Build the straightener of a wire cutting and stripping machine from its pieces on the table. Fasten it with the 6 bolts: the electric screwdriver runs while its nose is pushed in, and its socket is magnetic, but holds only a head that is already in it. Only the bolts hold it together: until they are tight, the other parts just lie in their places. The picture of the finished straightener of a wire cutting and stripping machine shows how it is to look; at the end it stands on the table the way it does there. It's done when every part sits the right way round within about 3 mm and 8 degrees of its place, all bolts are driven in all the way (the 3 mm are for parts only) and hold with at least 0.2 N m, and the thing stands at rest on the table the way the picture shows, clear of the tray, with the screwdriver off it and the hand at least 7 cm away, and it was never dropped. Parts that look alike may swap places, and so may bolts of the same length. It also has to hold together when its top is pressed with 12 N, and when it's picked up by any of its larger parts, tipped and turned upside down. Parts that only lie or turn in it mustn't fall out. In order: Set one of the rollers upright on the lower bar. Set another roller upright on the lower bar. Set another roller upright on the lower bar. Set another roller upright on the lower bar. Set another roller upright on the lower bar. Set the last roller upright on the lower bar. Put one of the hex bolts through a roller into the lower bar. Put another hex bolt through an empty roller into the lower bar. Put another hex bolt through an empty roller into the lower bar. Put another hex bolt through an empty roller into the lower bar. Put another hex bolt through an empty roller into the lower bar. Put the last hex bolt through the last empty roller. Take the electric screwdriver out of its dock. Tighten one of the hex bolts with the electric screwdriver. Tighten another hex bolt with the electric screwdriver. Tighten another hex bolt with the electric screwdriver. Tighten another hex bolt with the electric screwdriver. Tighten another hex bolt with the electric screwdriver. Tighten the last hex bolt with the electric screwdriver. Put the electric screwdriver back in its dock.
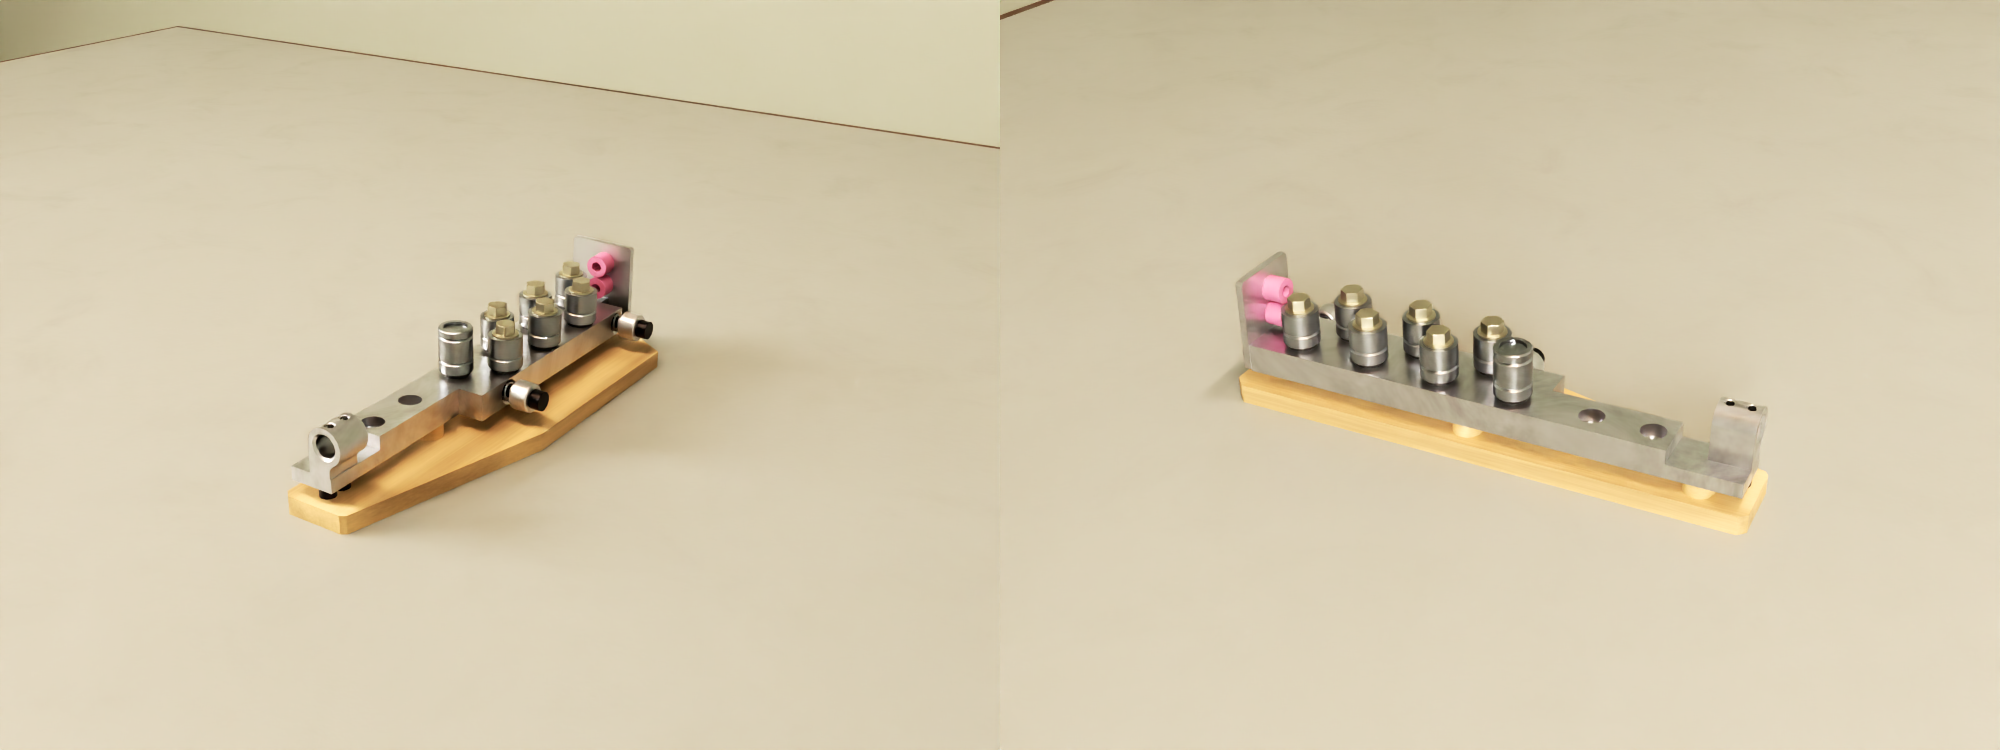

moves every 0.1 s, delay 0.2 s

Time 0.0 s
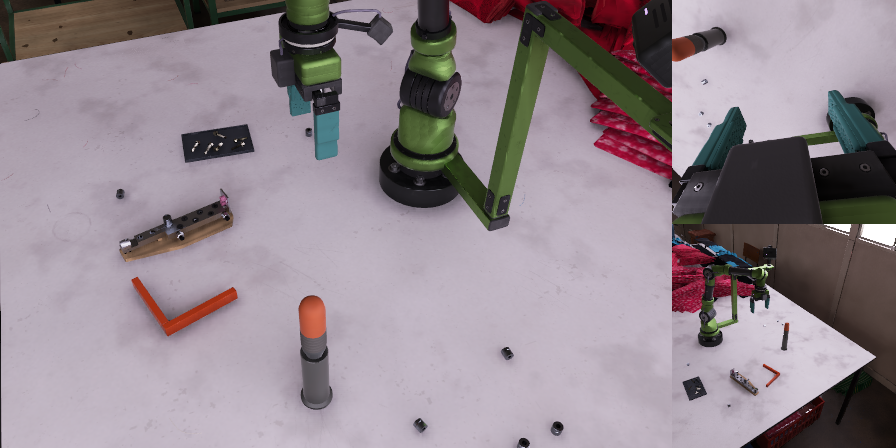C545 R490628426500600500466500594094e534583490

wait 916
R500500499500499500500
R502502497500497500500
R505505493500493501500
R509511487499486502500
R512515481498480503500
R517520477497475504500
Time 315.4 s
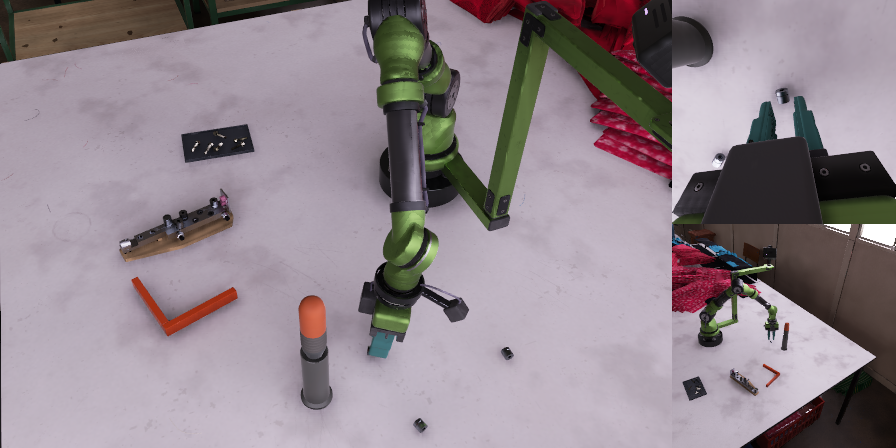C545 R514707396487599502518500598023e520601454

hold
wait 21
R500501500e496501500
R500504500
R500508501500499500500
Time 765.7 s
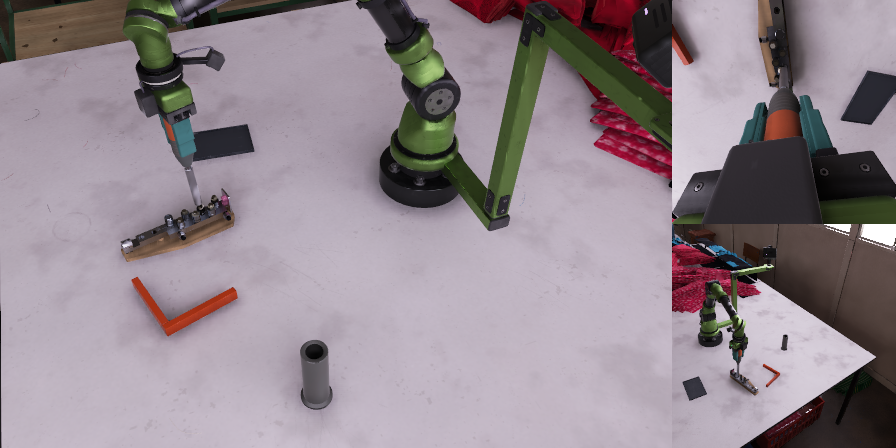C545 R433667470504600503443500582035e504593491

R500500500
hold
R500499500
R500498500
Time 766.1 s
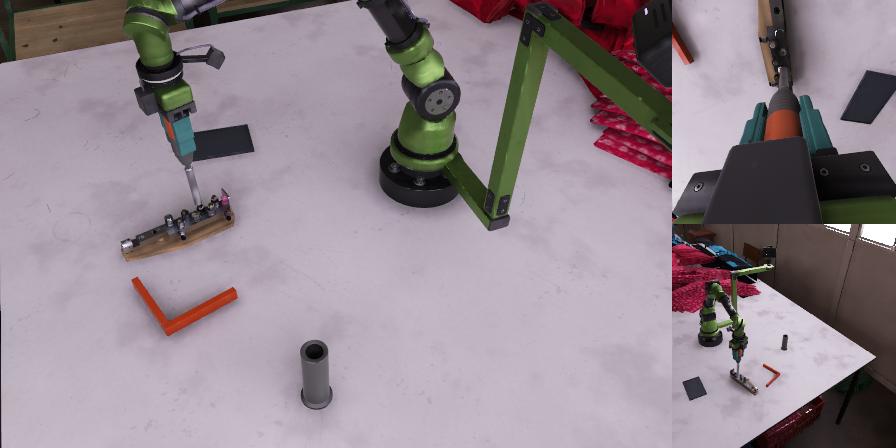C545 R433666470504600503443500582035e504592491

R500495500
R500494500
R500495501
R500496501
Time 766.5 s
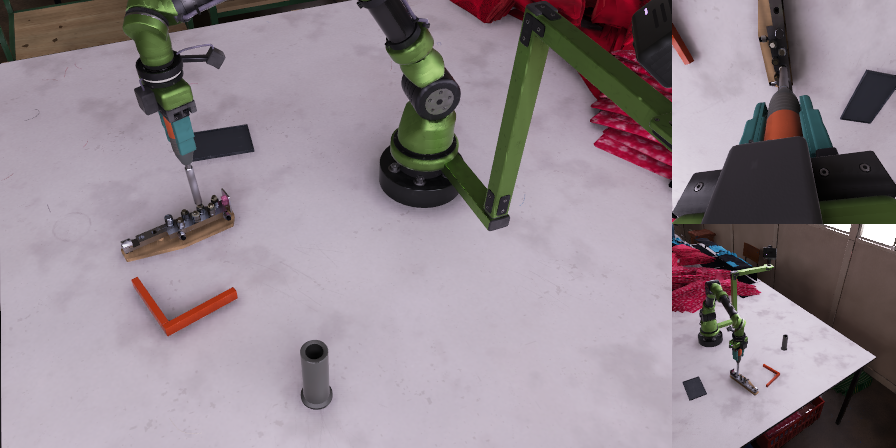C545 R433665470504600503443500582035e504592491

hold
hold
hold
hold
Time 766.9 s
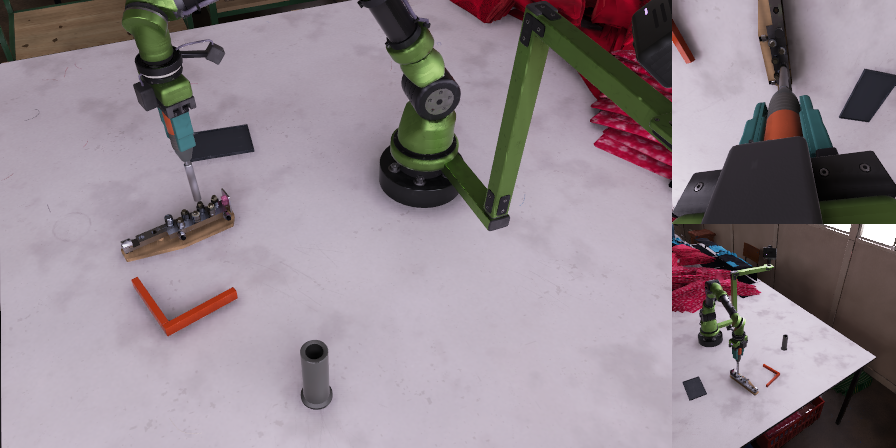C545 R433664471504600503443500582035e505592491

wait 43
R501499499501500501500
R508501496502500505500
R514502494504500509500
R511502495503500507500
R504501498
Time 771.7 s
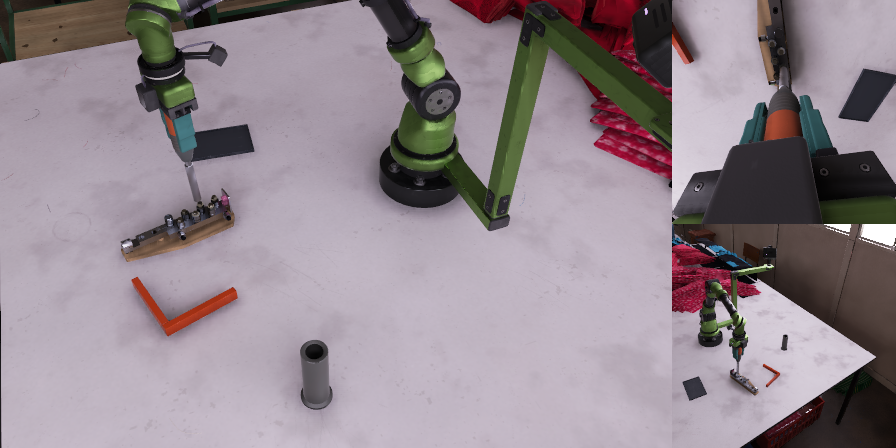C545 R435664470501600505443496582035e507591491

R500501500
R499501501
R500502500
R500502500
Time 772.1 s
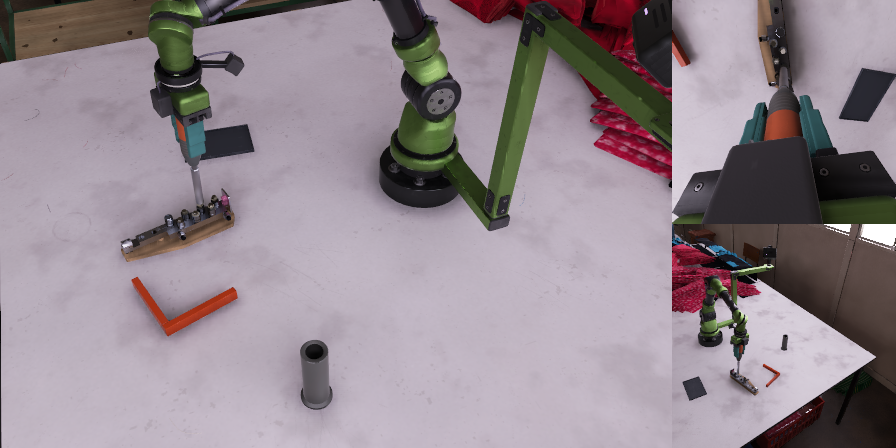C545 R437665469495600508443491582035e511589490

hold
R500502500
R500503500
R500504500
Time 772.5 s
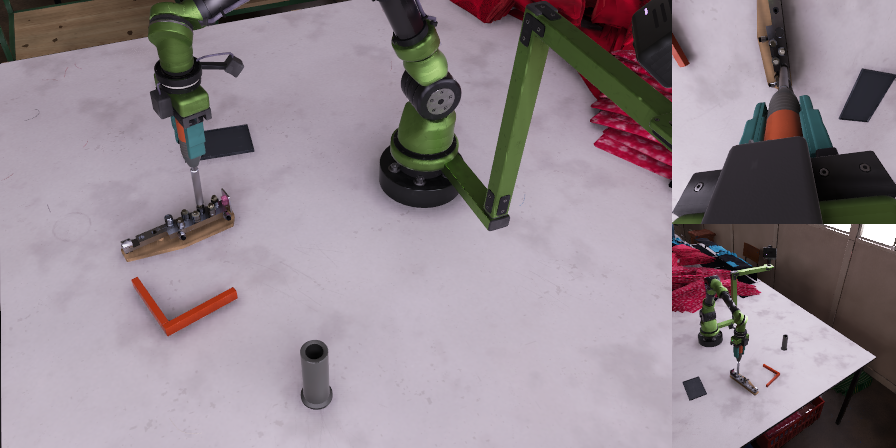C545 R437666469495600508443490582035e511589490

R500504500
R500504500
hold
R501504500
